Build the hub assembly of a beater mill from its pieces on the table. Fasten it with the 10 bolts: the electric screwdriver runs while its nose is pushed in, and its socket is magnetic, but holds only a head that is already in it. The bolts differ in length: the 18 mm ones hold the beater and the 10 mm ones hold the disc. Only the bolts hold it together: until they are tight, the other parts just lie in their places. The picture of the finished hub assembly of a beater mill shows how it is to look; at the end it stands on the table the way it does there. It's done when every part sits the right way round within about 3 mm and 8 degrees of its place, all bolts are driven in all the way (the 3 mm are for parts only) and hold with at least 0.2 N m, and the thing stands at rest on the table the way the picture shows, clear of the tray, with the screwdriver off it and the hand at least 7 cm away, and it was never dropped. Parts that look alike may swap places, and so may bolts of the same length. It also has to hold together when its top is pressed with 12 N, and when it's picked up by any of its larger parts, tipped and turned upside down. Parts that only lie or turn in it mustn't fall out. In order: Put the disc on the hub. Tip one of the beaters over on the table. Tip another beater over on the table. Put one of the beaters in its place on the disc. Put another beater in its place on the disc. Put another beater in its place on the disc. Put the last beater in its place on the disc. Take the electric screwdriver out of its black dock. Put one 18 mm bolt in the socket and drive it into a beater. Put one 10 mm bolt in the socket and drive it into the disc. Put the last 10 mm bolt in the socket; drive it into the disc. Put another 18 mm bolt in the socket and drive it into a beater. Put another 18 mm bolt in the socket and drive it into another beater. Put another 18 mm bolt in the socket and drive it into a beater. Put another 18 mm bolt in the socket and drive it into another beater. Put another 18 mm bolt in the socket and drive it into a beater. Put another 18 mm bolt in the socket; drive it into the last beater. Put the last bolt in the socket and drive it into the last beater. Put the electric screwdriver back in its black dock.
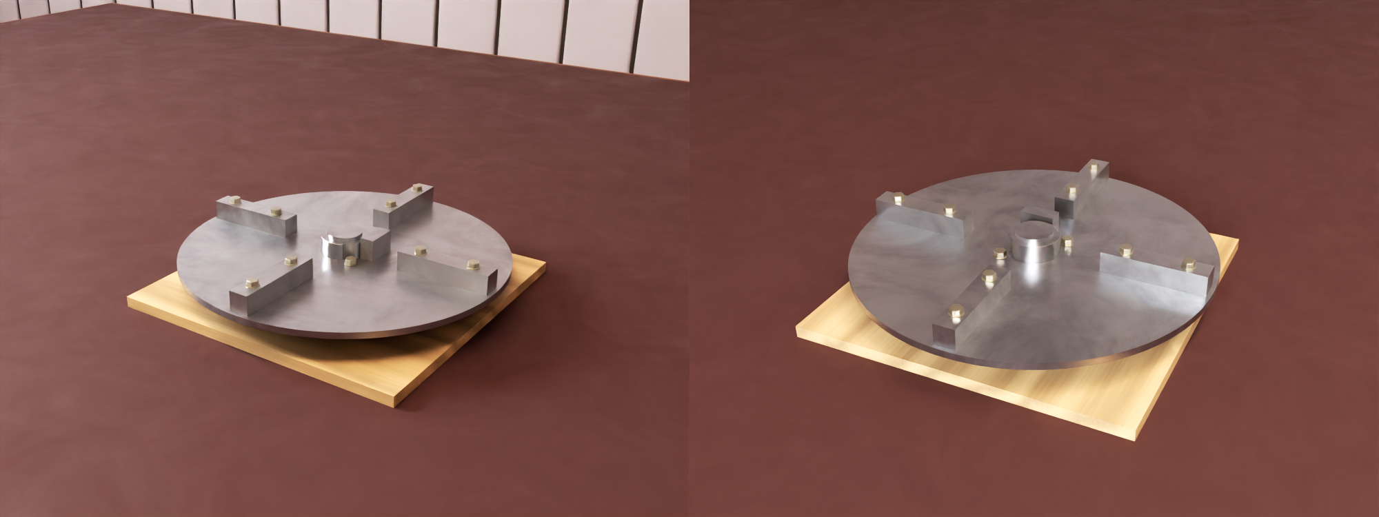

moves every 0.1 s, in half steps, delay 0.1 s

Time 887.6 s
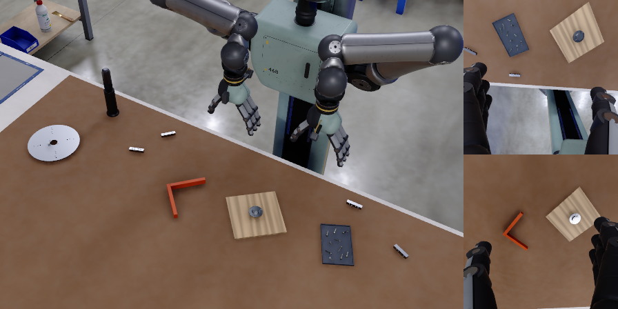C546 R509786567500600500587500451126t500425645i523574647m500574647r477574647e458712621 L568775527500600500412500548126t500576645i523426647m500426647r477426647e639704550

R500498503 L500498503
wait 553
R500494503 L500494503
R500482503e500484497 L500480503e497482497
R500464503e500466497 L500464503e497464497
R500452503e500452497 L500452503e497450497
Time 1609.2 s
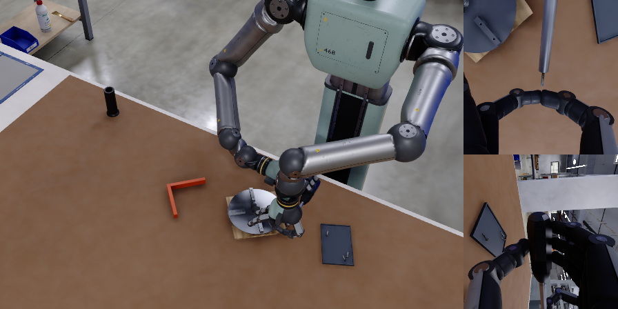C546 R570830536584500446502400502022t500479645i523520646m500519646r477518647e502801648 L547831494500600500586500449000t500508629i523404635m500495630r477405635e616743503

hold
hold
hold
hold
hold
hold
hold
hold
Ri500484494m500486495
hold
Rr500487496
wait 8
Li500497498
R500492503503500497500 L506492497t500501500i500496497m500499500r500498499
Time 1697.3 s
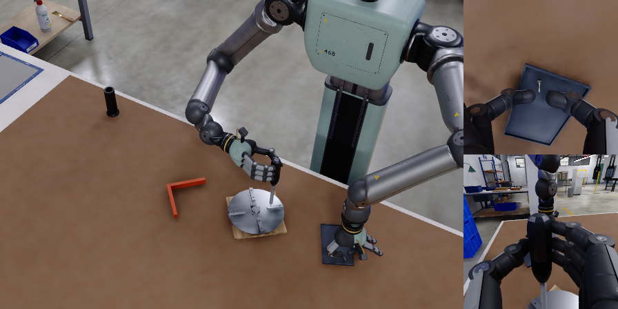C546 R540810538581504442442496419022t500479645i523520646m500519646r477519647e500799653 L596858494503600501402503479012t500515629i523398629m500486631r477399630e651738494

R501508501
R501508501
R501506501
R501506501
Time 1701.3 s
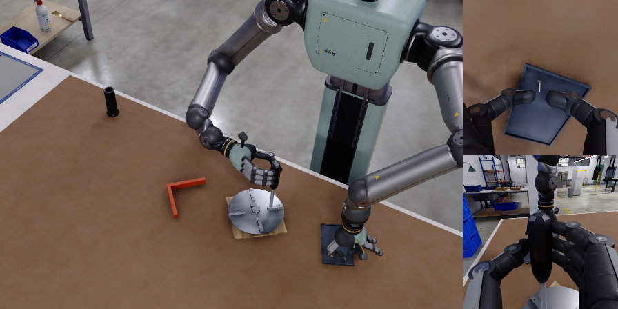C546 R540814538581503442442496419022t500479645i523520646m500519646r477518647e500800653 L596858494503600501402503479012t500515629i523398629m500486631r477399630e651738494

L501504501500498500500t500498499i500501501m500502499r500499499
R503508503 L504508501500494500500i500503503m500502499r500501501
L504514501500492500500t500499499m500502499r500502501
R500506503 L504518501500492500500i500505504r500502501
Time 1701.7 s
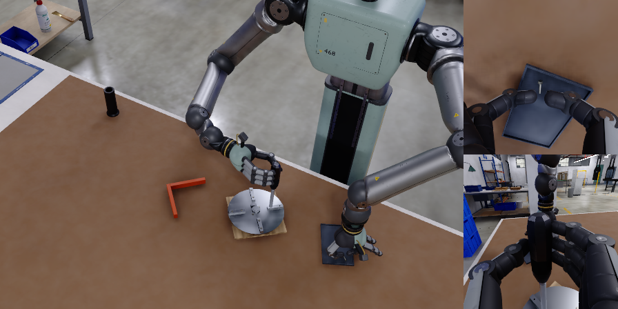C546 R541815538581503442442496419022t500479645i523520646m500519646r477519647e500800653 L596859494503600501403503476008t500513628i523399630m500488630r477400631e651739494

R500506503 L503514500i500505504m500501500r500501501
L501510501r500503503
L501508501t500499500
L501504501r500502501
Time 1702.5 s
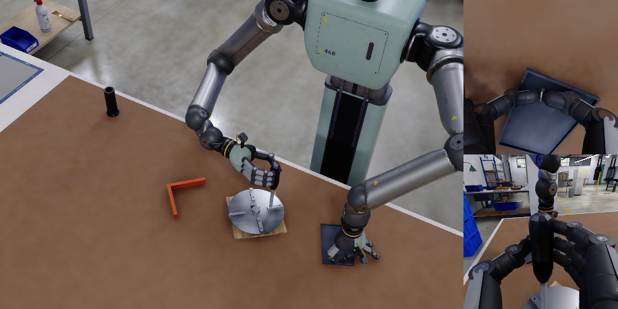C546 R541815538582503442443496418022t500480644i523521647m500521646r477520647e500800652 L597863494503600501404503474005t500512628i523405635m500490630r477405635e651742494

Rt500525489 Lt500500501i500493494m500500501r500493494e514520503
Rm500485495r500485495
Ri500484495 Lr500493494
Rt500526488 L500500500t500499500m500502500r500496496
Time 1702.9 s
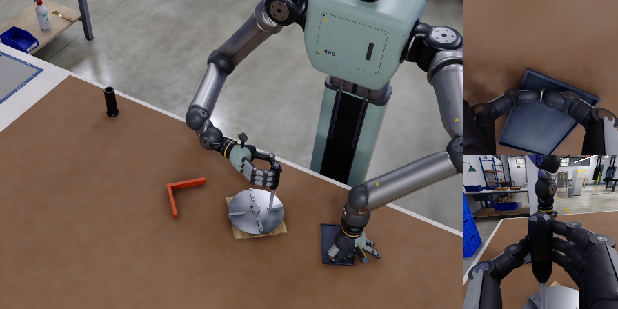C546 R541815538581503442442496418022t500480644i523521646m500520646r477519647e500800652 L597863494503600501404503474005t500512629i523399631m500490630r477400632e653744494

L500502500t500495500m500505500
Lr500499499
L501494501m500505500
L501496501t500499501m500501500
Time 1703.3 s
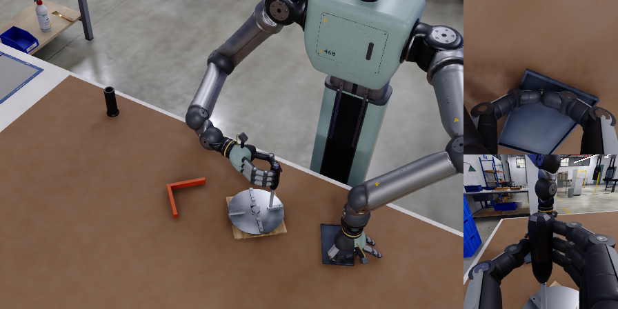C546 R540815538581503442442496419022t500480644i523521647m500520646r477519647e500800652 L597863494503600501404503474000t500508629i523398629m500494631r477397629e652744494

L501506501t500500499i500501501m500503498r500502501
L501506501t500499498i500506505m500504497r500506505
Ri500483494 Lr500506505
Li500506505m500503498r500506505
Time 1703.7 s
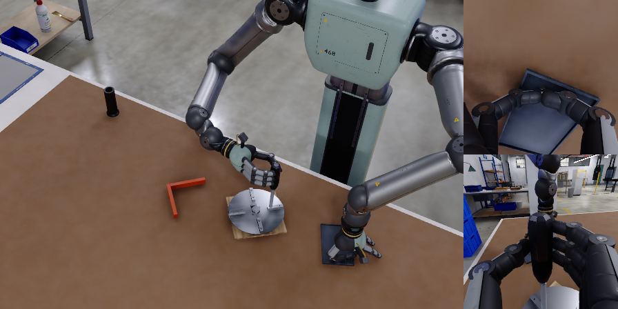C546 R541815538581503442442496419022t500480644i523521647m500520646r477519647e500800652 L597863494503600501404503474000t500509628i523402633m500494630r477401632e652744495

L501500501i500506505r500506505
Li500507505r500507505
Re499492499 Li500507505m500503499r500507505e514522505
Li500504503
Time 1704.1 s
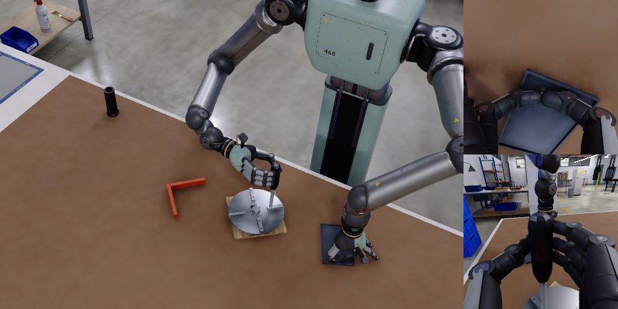C546 R541815538581503442442496419022t500480644i523521647m500520646r477519647e500799652 L597863494503600501404503474000t500509628i523408637m500494630r477408637e654746495

Li500504503r500505503
R500508503 L500500500i500503502
R500508503 L500496500i500501501
L499490501t500498499r500505503
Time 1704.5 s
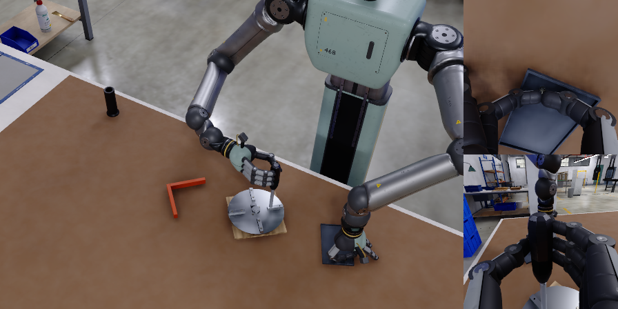C546 R540815538581503442442496419022t500480644i523521647m500520646r477519647e500799652 L597862494504600501404504474000t500509628i523409639m500495630r477410639e654747495

L499484501r500505503
L501482501i500499499r500504502
L501482501m500503499
L501486501
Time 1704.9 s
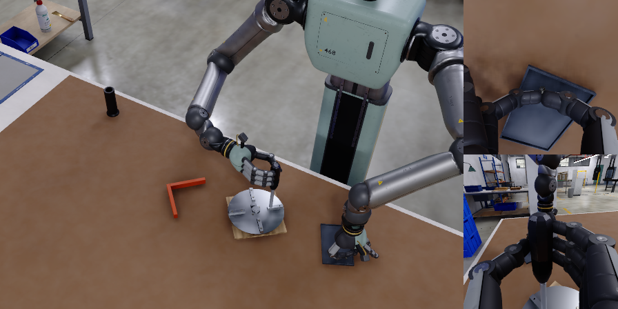C546 R540815538581503442442496419022t500480644i523521647m500520646r477519647e500799652 L597860494503600501404503474000t500509628i523410639m500495630r477415642e655746495

Rt500525489 L501490501
L501494501
hold
hold
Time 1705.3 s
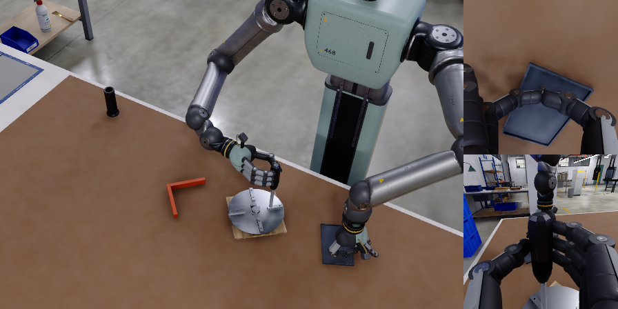C546 R540815538581503442442496419022t500480644i523521647m500520646r477519647e500799652 L597858494503600501404503474000t500509628i523412640m500495630r477416642e656744495

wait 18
R500504503 L500494500
R500502503 L500486500
R500496503 L501470501
R502490504 L501458501
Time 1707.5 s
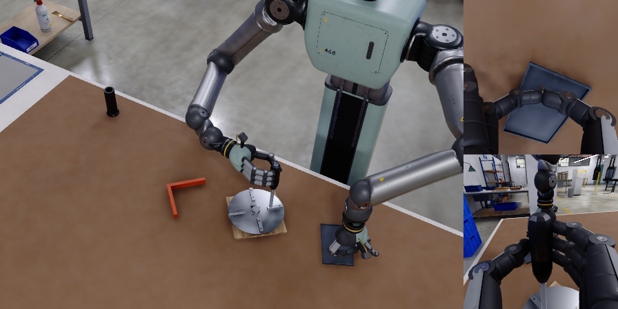C546 R540814538581503442442496418022t500480644i523521646m500520646r477519647e500799653 L597855494503600501404503474000t500509628i523412641m500495630r477416642e656743494

R503482503 L500450500500496500500
R506470503496500502500r500484495 L496446496500492500500t500497498
R514462508487500507500 L491450492500478500500
R527468515481500515500 L487458490499462501500
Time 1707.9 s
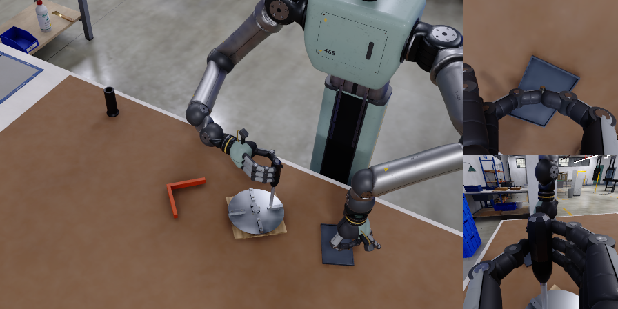C546 R542809539581503442442492419022t500479644i523520646m500520646r477519647e500799654 L596844493503600501406503466000t500509628i523412641m500495630r477416642e658737494

R539476518469498521500 L480466486499444501500
R546486519460498525500 L470470482500430500500e479494499
R547498517457498528500 L466476478500424500500
R547504517455498529500 L464476477499422501500
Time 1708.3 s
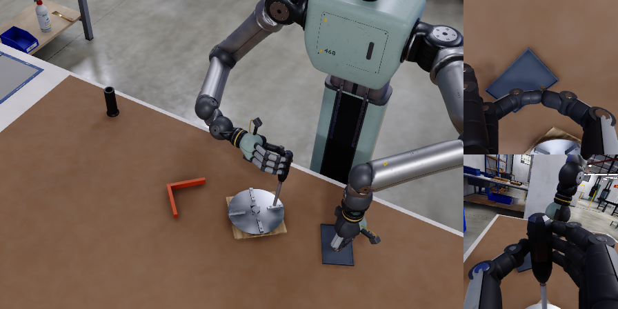C546 R549806542581502442446465423022t500479645i523520646m500520646r477519647e502799658 L591838489502600502428502431000t500509628i523412641m500495630r477416642e657736494

R546510513455496529500 L466478478499422501500e469490501
R545516507454496531500e506500500 L467480477500422500500e463482501
R541524503454498531500 L465480475497422500500
R538534501454498531500 L466482478497420500500e459478502
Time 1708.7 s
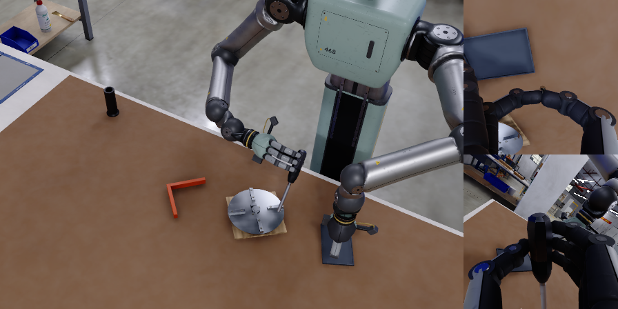C546 R559809544583501444460431440022t500479645i523520646m500519646r477519647e503798660 L583834484500600502478502402000t500509628i523412641m500495630r477416642e650734494

R534536496454498531500e505508486 L464476477497422500500e456464502
R532542495454498531500 L464476477499422501500e456472505
R527546487455498532500r500486495e501516473 L468476478500422500500e461484507
R524546478454498534500 L467470477499420499500e456480508
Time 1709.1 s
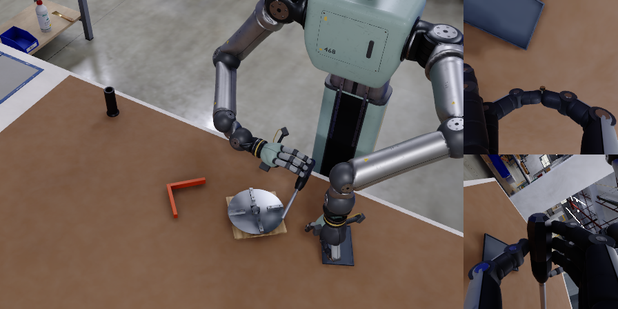C546 R566819542583500445481406472022t500479645i523520646m500519646r477518647e505800656 L574828477499600500543501410000t500509628i523412641m500495630r477416642e640728494

R519546477458498529500e498518459 L467478482499426499500e455488510
R514536477462498525500 L459476485497430500500e451484511
R509528481472498518500 L453488502500446500500e444488515
R508524488483500512500e501506476 L447502521500464500500
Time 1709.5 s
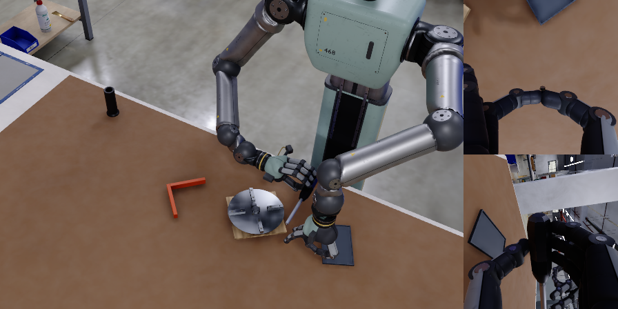C546 R570828537584499446499400499022t500479645i523520646m500519646r477518647e505803649 L566825475500600500581500442000t500509628i523412641m500495630r477416642e630725497

R503506494492500506500 L436500535499480501500
R501498499 L432504551
R503502503500500503500 L443514556
L455514553
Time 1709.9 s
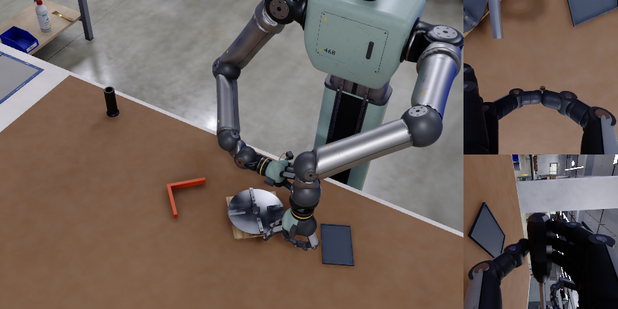C546 R570830536584500446501400503022t500479645i523520646m500519646r477518647e505803647 L551827484500600500586500449000t500509628i523412641m500495630r477416642e618727501

L471516542m500502499
L484518537500500500500
L492514528
L498508520
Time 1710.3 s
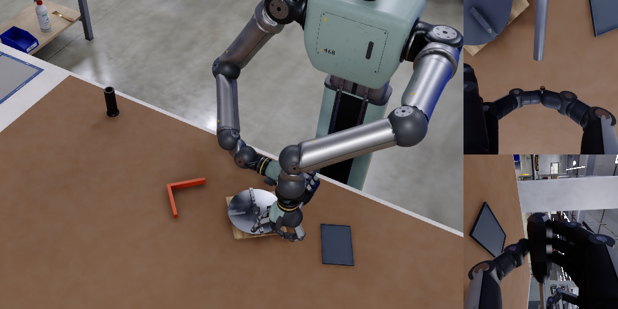C546 R570830536584500446502400502022t500479645i523520646m500519646r477518647e505803648 L546830492500600500586499449000t500509628i523412641m500495630r477416642e613730503

hold
L502500504
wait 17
Rr500485494
hold
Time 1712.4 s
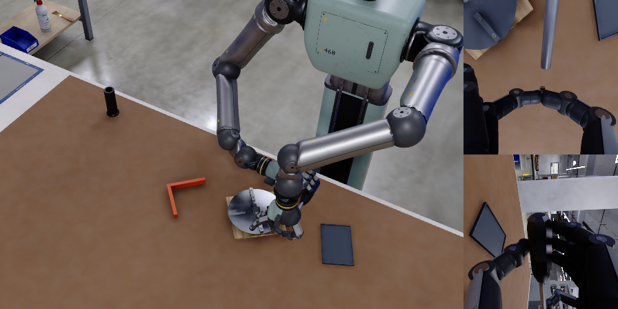C546 R570830536584500446502400502022t500479645i523520646m500519646r477518647e505803648 L546831493500600500586500449000t500509628i523412641m500495630r477416642e613730503

hold
Rr500486495
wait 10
Lm500502500
hold
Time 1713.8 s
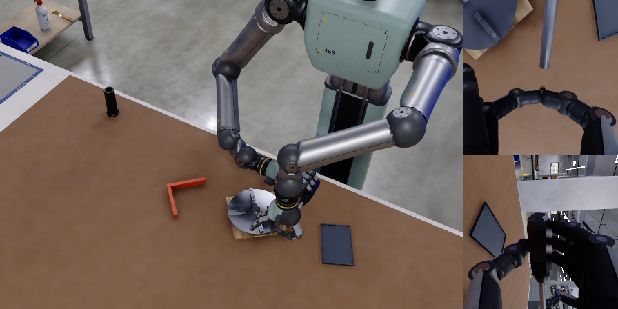C546 R570830536584500446502400502022t500479645i523520646m500519646r477518647e505803648 L546831493500600500586500449000t500509628i523412641m500495630r477416642e613730503

hold
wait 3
L504498504t500498499m500504498
L507498507
L510498512
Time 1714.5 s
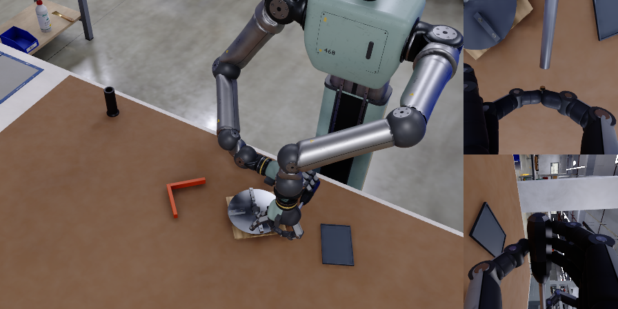C546 R570830536584500446502400502022t500479645i523520646m500519646r477518647e505803648 L546831493500600500586500449000t500509628i523412641m500495630r477416642e613730503

L513498518
L515498519
L512498517
L510498512
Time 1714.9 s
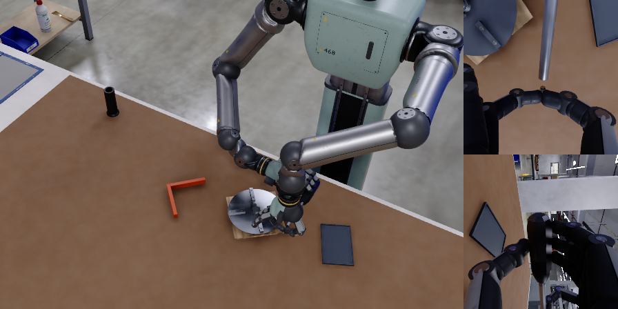C546 R570830536584500446502400502022t500479645i523520646m500519646r477518647e505803648 L548831497500600500586500449000t500509629i523412641m500495630r477416642e616730502

L507498510
L506500508
L507498510
L509498511
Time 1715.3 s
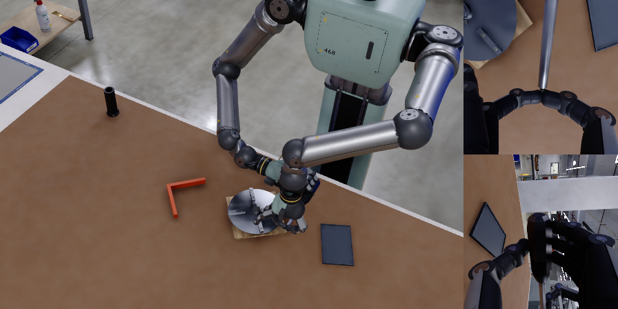C546 R570830536584500446502400502022t500479645i523520646m500519646r477518647e505803648 L549831498500600500586500449000t500509629i523412641m500495630r477416642e617730501

L509498511
Ri500484494 L509500511
L509500511
R498496496
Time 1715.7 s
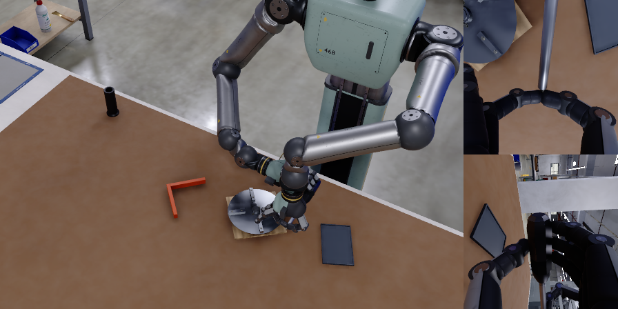C546 R570830537585500447502400502022t500479645i523520646m500519646r477518647e505803648 L550831499500600499586500449000t500509629i523412641m500495630r477416642e617730501

hold
hold
L504498507t500497498
hold
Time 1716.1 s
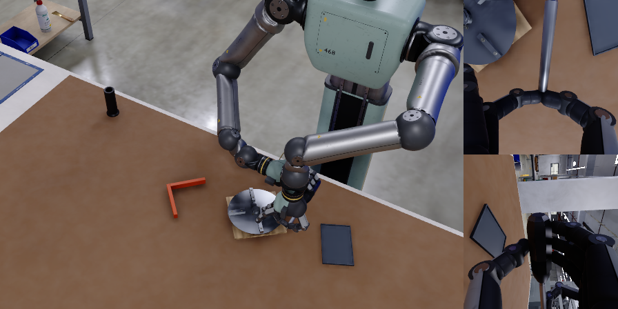C546 R571830537585500447502400502022t500479645i523520646m500519646r477518647e505803648 L550831500500600499586500449000t500509629i523412641m500495630r477416642e618730501

hold
L503500506
L502500504
hold
L503498503
L503498503
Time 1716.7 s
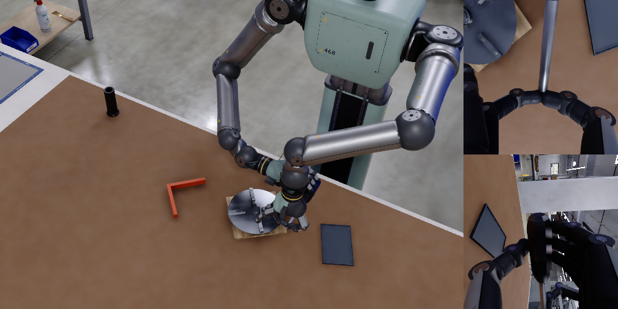C546 R570830537585500447502400502022t500479645i523520646m500519646r477518647e505803648 L550831500500600500586500449000t500509629i523412641m500495630r477416642e618730501

hold
hold
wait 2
Le513584501
hold
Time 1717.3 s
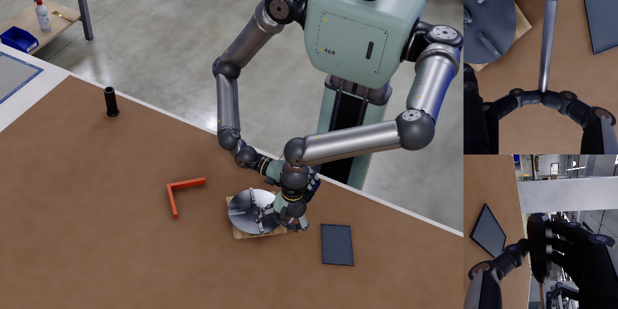C546 R570830537584500446502400502022t500479645i523519646m500519646r477518647e505803648 L550830500500600499586499449000t500509629i523412641m500495630r477416642e617730501

L510504501
hold
Lt500497499
Li500495496m500503498r500498499
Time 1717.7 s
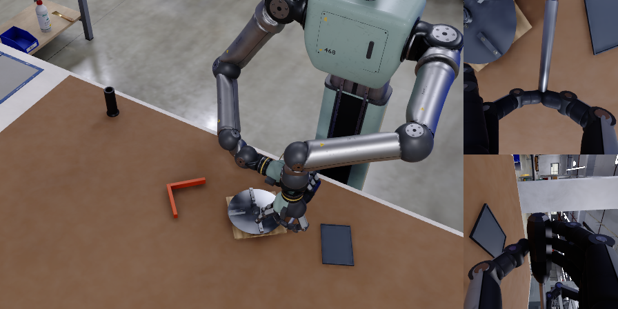C546 R570830537585500447502400502022t500479645i523520646m500519646r477518647e505802648 L550831500500600500586500449000t500509629i523412641m500495630r477416642e620741501

Lt500498499i500494496r500497498
L502500504i500493495m500502498r500495498
Lr500495497
L499500501i500495496m500502499r500496497
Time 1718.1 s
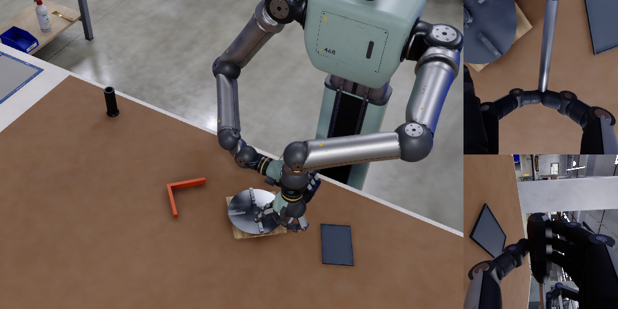C546 R570830537584500446502400502022t500479645i523520646m500519646r477518647e505802648 L550831500500600500586500449000t500509629i523407637m500495630r477411639e619741501

L497498497i500496497r500497498
Rm500487496 L496498490i500496497r500497498
L493498485r500497498
L490498482
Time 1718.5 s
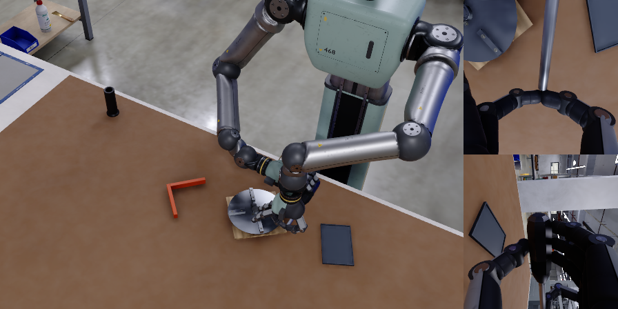C546 R570830536584500446502400502022t500479645i523520646m500519646r477518647e505802647 L548831498500600500586500449000t500509629i523404635m500495631r477408637e618741502

L490498482t500499499r500498499
L493498485i500499499
L496498490
Lt500499500
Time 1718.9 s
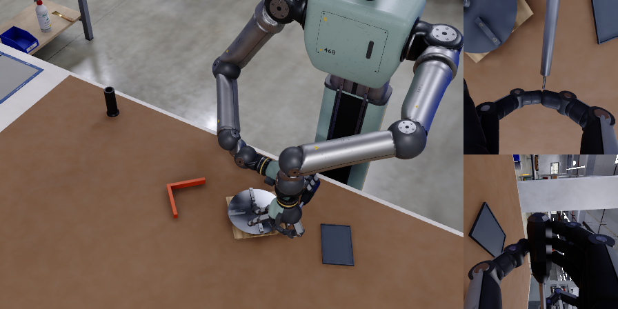C546 R570830536584500446502400502022t500479645i523520646m500519646r477518647e505802647 L546831494500600500586500449000t500508628i523404635m500496630r477405636e615740503

Lr500499499
Lr500498498
hold
Lr500501500e499526504
Lr500501501
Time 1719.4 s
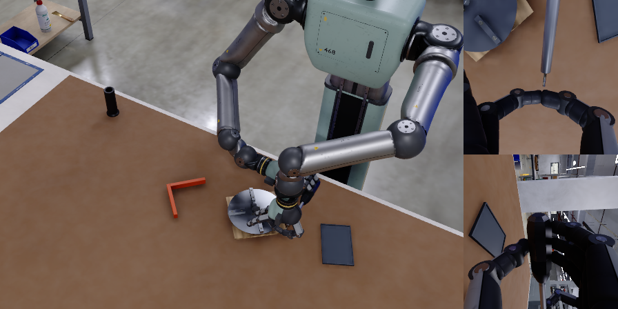C546 R570830536584500446502400502022t500479645i523520646m500519646r477518647e505802647 L546831494500600500586500449000t500508629i523405636m500496630r477404635e615740503

hold
hold
hold
L501498501
hold
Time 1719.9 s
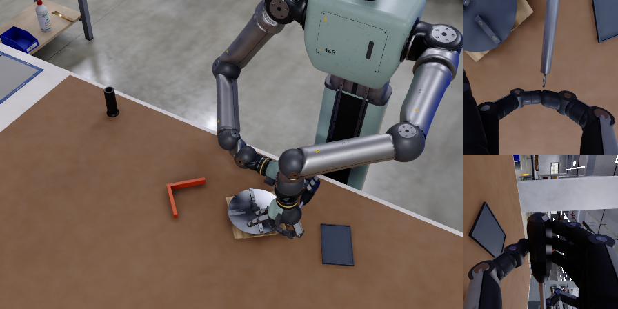C546 R570830536584500446502400502022t500479645i523520646m500519646r477518647e505803647 L546831494500600500586500449000t500508629i523405636m500496630r477405636e616743503

hold
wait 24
Li500496497
R502494504503500497500 L504494498t500500499m500500499r500499499
R502486510508500494500 L510486493t500503500m500496500r500496497
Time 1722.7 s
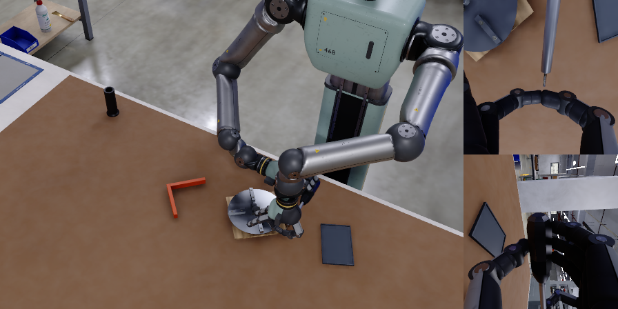C546 R570830536584500446502400502022t500479645i523520646m500519646r477518647e505803647 L546831494500600500586500449000t500508629i523404635m500496630r477405636e615743503

R500474517517500488500 L519476483t500507500i500496496m500492500r500493494e512470490
R501462523526502481500 L533468471t500507501i500496496m500491501r500493494e522452483
R496452527536502477500 L550468459e538444478
R492444528542502474500e502498541 L568476455e552442475
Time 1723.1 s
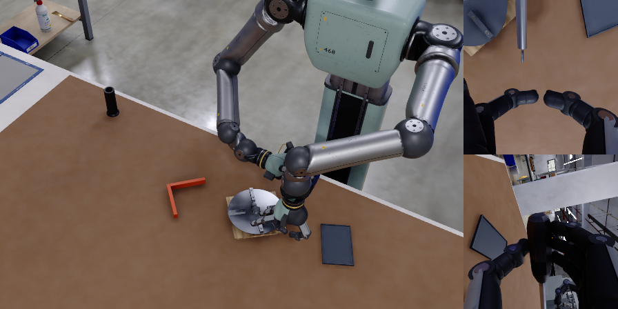C546 R569824540584500445491401486022t500479645i523520646m500519646r477518647e505802652 L551826489500600499586499449008t500513629i523402633m500488630r477399630e619737501

R488442524543502469500 L578486453i500494494e557444477
R485446519545502468500e499500527 L582496457t500499500m500501500e559450482
R478448509545502468500 L585496466t500503500i500496496m500497500e563456486
R475460506546502469500 L587494481t500506500i500496496m500494500
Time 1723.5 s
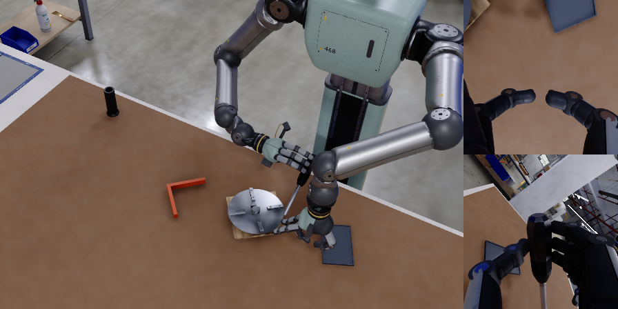C546 R565811545583501444467419451022t500479645i523520646m500519646r477518647e505801661 L570824479500600500586499449011t500515629i523401632m500486631r477397629e636723495

R470460499545502471500 L585480490t500510500m500490500
R470468496545502468500 L590480498t500512502i500496496m500489500
R469476492543502469500 L584478502t500511500m500490500
R464482488546502469500 L576476501
